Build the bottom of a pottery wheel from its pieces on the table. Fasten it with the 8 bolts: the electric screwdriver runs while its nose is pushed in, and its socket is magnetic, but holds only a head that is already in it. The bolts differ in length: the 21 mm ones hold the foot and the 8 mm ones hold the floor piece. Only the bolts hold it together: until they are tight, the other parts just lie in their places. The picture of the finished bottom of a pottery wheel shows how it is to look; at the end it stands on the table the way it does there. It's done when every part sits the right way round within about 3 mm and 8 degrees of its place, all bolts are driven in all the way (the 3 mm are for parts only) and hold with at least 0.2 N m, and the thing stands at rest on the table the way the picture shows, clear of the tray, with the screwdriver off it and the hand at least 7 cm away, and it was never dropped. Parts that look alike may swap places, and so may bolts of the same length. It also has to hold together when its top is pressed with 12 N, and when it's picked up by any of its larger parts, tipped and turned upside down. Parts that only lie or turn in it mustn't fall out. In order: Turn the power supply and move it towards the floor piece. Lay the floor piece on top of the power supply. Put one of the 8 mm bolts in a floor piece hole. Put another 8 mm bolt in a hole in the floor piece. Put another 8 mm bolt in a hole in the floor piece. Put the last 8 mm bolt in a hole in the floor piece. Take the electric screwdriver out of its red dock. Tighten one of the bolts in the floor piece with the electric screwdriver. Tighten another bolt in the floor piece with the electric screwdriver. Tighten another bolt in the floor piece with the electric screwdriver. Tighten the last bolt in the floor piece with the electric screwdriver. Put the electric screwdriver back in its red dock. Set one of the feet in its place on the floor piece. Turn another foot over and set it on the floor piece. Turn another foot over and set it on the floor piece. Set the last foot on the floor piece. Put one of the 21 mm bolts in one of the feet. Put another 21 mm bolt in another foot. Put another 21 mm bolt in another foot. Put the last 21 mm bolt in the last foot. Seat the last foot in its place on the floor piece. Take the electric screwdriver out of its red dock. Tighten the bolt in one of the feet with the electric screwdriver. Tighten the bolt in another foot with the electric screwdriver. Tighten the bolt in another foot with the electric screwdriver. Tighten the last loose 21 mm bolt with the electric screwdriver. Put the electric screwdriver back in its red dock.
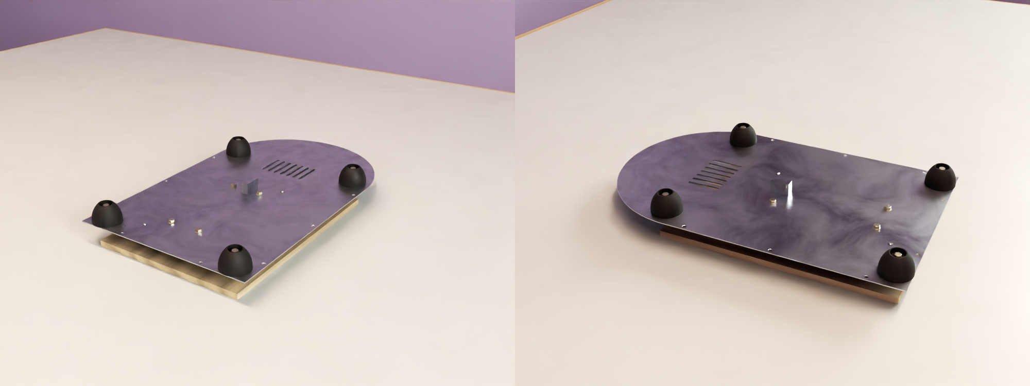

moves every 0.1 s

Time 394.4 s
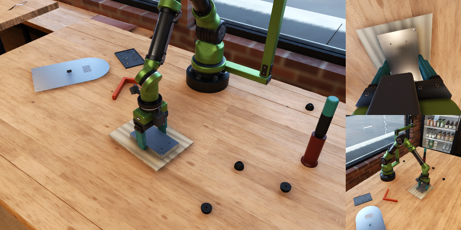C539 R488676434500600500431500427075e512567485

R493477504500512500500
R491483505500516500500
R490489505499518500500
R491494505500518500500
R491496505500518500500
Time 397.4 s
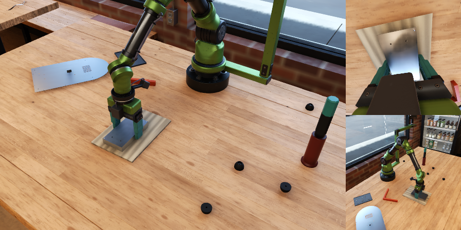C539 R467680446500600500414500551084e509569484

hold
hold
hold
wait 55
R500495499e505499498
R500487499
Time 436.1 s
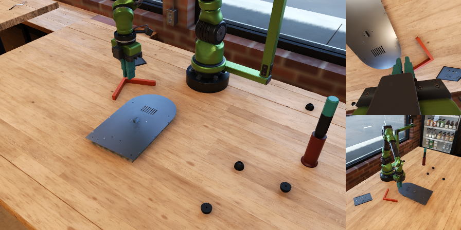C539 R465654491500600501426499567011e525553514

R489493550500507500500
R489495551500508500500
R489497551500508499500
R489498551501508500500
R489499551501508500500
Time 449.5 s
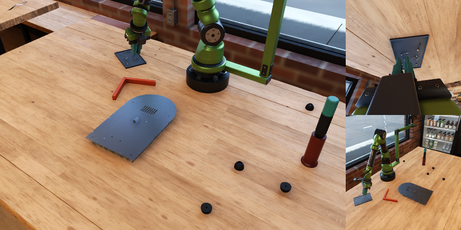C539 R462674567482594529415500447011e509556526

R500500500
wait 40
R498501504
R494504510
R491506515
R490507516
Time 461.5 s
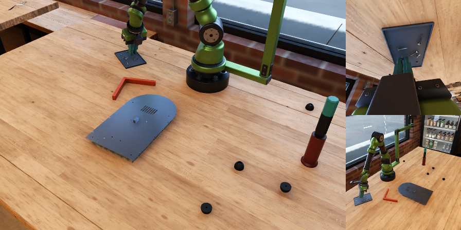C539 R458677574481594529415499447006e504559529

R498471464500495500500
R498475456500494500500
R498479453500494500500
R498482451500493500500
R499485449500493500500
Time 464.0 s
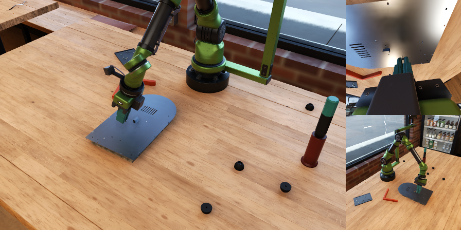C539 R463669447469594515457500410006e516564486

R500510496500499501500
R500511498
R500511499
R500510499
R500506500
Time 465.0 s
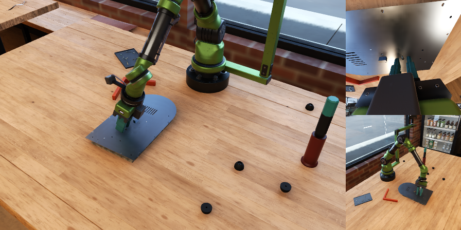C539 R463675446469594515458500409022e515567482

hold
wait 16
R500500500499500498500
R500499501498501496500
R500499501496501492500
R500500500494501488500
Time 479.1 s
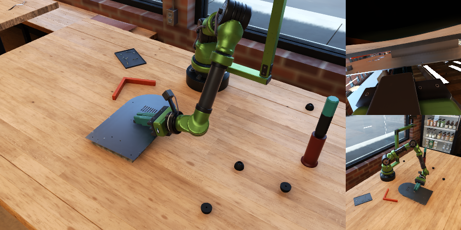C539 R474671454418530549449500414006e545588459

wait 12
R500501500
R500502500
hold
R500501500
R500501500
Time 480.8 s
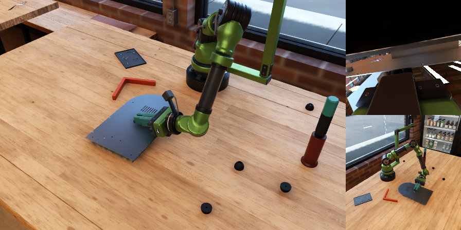C539 R474672454418530549449500414006e544588459

hold
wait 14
R500501500
hold
R500502500
hold
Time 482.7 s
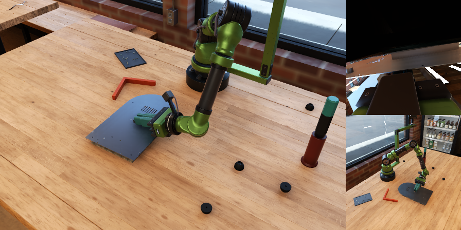C539 R474673454418530549449500414006e544589458

R500501500
R500501500500500500514
R500501500500500500504
hold
R500498500
R500494500500500500508
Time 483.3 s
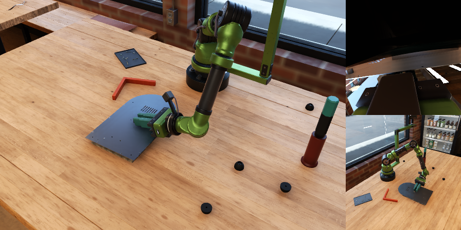C539 R474673454418529549449500414014e545589458

R500491500
R500490500
R500493500
hold
hold
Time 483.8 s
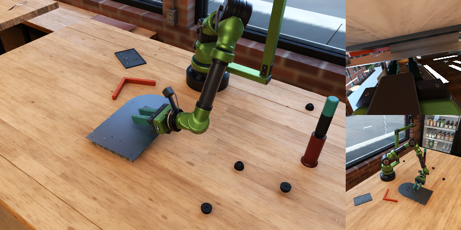C539 R474669454418529549449500414028e545586460

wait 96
R500498501
R499491503500503499500
R497483507499507498483
R495482513497515497500
R495487519496521496500
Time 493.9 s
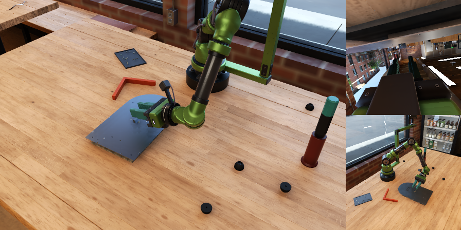C539 R474664456422531554443500418028e542582462

R495492523496524495500
R494494524495525495500
R494495524494526496500
R494495523494526497500
R494495523494525497500
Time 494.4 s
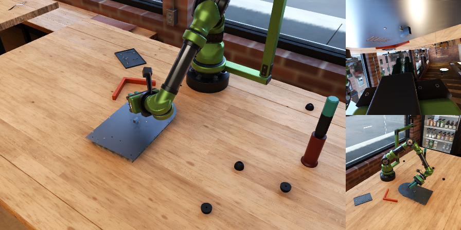C539 R470660469460544580410500456011e530580464

R494495523494525497500
R494496524494525498500
R494497524493525499500
R494497524493525500500
R495497524493525500500
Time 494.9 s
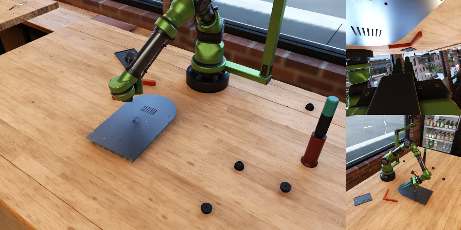C539 R467658482500555584400500500011e517578469

R496498524494525500500
R496498524494525501500
R496499524494525502500e482497513
R496499524493525503500
R496499524494525503500
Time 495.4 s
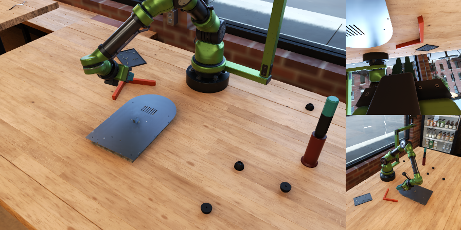C539 R465657494535565568411500545011e506576476

R496498524494525504500
R496499524495525505500
R496500524495525505500
R497501525496525505500
R497500525496525505500
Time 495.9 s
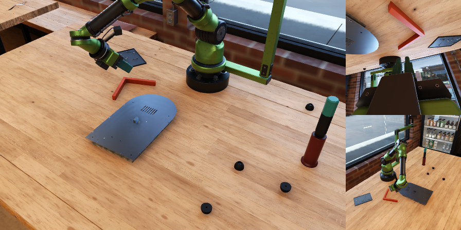C539 R463657507554574540441500580011e498573486

R497501524497525506500
R497501524497525506500e491497514
R497501524498525506500
R497502524498525507500
R498502525499525507500
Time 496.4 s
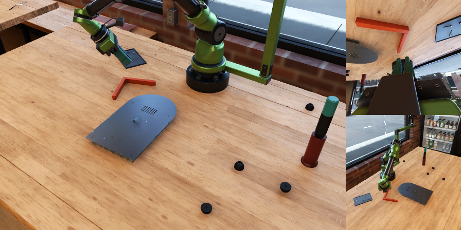C539 R462657520557582510483500599011e493572495

R498501525500524507500
R498501525500524507500
R498502525501525507500
R498502525502525506500
R498502524502525506500e495501509
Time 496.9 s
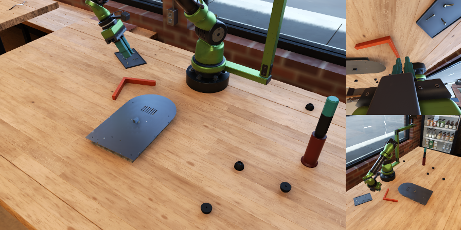C539 R461658533545588486529500596011e491570503

R498503524503525506500
R499504524503525506500
R499504524504525506500
R499503524505525506500
R499503524505525505500
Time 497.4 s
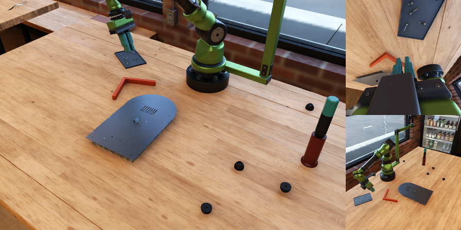C539 R460660546526593475569500572011e489571507

R499504524505524504500e493506502
R499505524506524504500
R499506524506525503500
R500506524506525503500
R501506524507525502500
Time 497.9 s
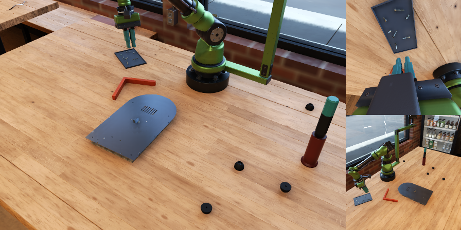C539 R460663559509597477594500534011e484574508

R500505524507525502500
R500506524507525501500e486516497
R500507524507525500500
R500507523507525500500
R501506524507525499500
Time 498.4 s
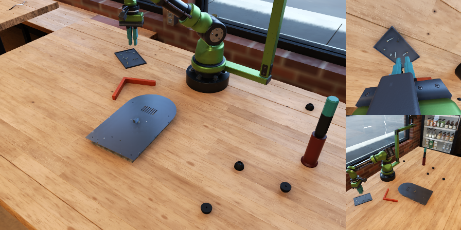C539 R460666572499599489599500488011e477582507

R501507524507524499500
R501509522506523498500e483525501
R501512520505521498500
R501515514504515498500
R500517508503509499500
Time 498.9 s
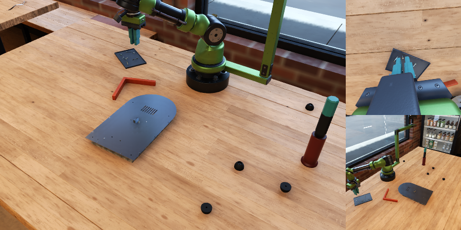C539 R461671583500600499587499451011e469594508

R500511503
R500504501
hold
hold
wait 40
R499501498
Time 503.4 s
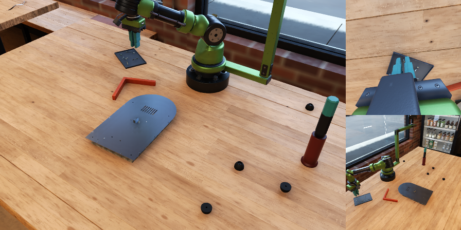C539 R461674583500600500586500449011e468597508

R495505492500501500500
R491509487
R491510487
R494510489
R497509494
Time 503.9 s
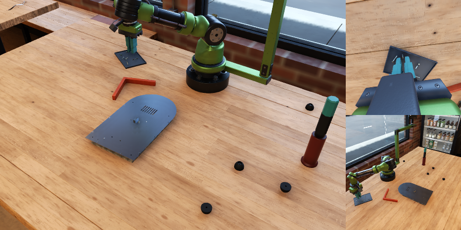C539 R457679578500600500585500448011e468600504

R499508497
R500506499500501500500
R500505500
R500504500
R500503500
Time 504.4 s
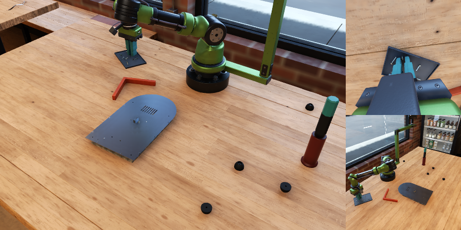C539 R457682577500600500585500447011e467602504

hold
R500501500499500500489
Re499503500
hold
hold
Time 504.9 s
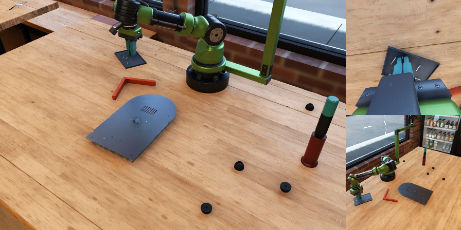C539 R457682578500600500585500447006e467602504

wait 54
R500493498500499501500
R500482494499498501500
R501473482495493502500
R502470468491488504500
R502471457488484505500
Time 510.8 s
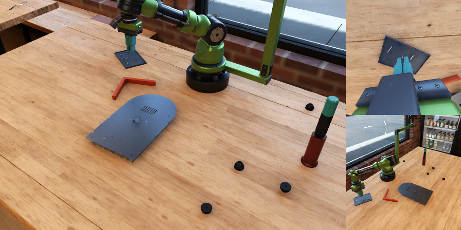C539 R457672570497600493590500456006e473591501

R502474451486482505500
R504478449485481505500e530465496
R505481448484480504500
R505484448484480502500
R506487448484480501500
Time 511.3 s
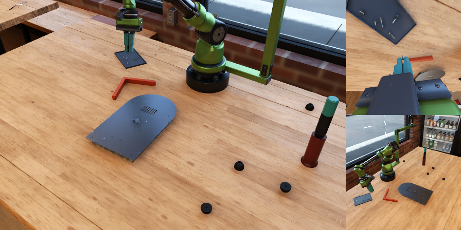C539 R459661544496594466599500489006e489573499

R507489447484480500500
R506491447483480499500
R506494447484481498500e507494503
R506496448484481497500
R506498448485481496500
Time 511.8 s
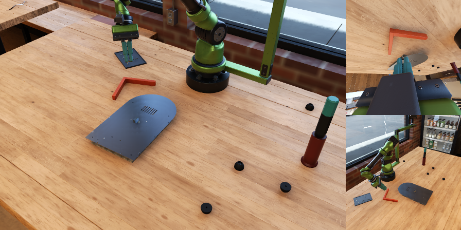C539 R462657516515580442597500525006e496567500

R505499449485481495500
R506501449486481494500
R506503449486481493500
R507504448486481491500
R507505449487481491500
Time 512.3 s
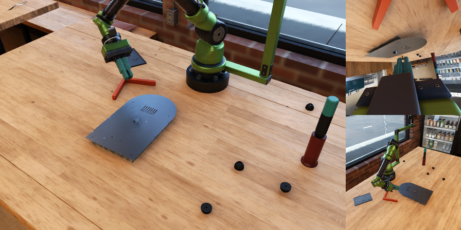C539 R466658488546560434582500557006e491572498

R507508450488481490500
R507510451489482490500
R507511454490483490500
R506511458491484490500
R505513467493487491500e484531487
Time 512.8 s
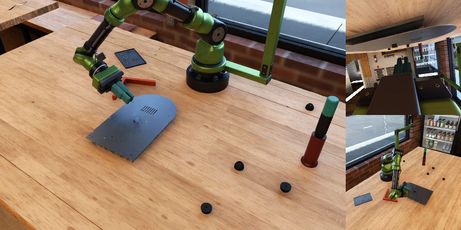C539 R469663463576536446558500581006e480587492

R503514477496492494500
R501514487498496497500
R501513494499498499500
R500510498
R500506499500500500500
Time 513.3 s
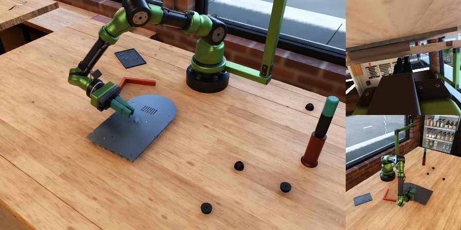C539 R470669456582529451551500586006e476596488

R500504500
R500503501
R500502501
hold
hold
hold
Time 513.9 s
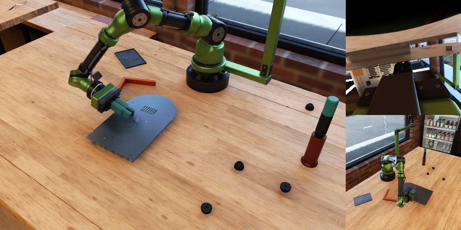C539 R470671456582529451551500586006e476597488

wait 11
R500501500
R500502500
R500502500
R500502499
R500503499
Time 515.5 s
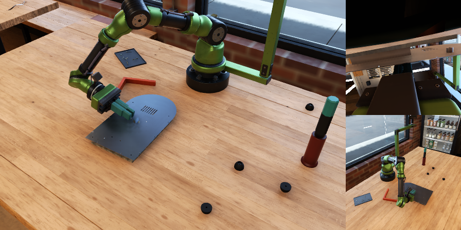C539 R470672456582529451551500586006e476598488

R500503500
hold
R500501500
hold
hold
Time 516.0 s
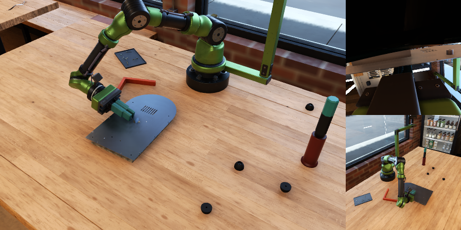C539 R470672456582529451551500586006e476598488

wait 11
R500501500
hold
R500502500
hold
hold
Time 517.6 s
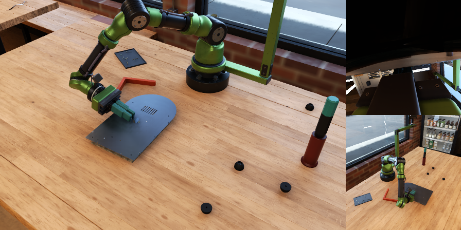C539 R470673456582529451551500586006e475599488

hold
R500501500500500500514
R500501500500500500504
R500499500
R500495500
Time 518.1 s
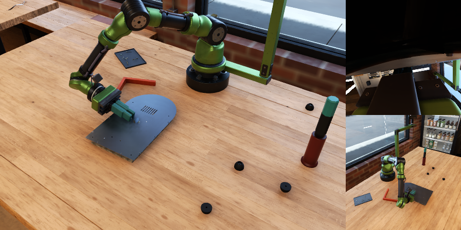C539 R470673456582528451551500586008e475599488

R500491500500500500520
R500490500
R500493500
R500496500
hold
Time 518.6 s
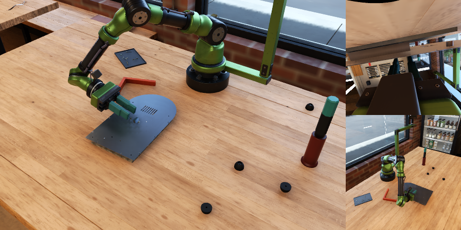C539 R470669456582529451551500586028e476596489

hold
hold
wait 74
R500497501500500501500
R499489505501500501500
R496482513502500503483
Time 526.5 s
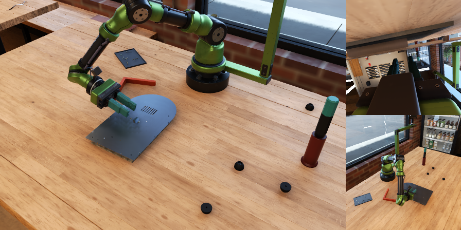C539 R470666458582530451551500586028e477594489

R492479527503501505500
R490481539504501507500
R489486545505501508500
R488490547506501508500
R488492549506501509500
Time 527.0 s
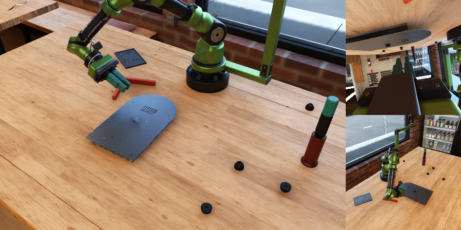C539 R464658479576545453553500585011e480582499

R488494550505501509500e503488517
R488496550505501509500
R489498549506501508500
R489500549506501508500
R489501548506501509500
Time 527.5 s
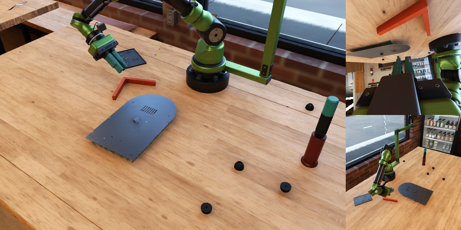C539 R459656503567560456555500583011e481577509

R488501549506501509500
R487502549506501509500
R487503549506501509500
R487504549507501508500
R487504549507501508500
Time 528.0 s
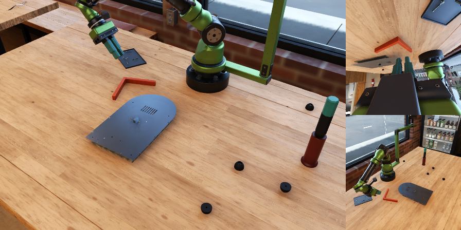C539 R451658532554575463557500582011e480577518

R488505549506502509500
R488506548506501509500
R488507548506501509500e493508514
R488509547507501509500
R489511548507501509500
